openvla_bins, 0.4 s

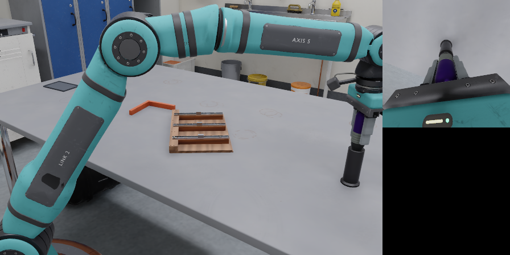R 422 21 903, 1 92 40, -9 -40 91, 35. Base. Camera 526, -1 -91 -41

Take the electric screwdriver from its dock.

129 106 118 128 128 128 0 128 128 128
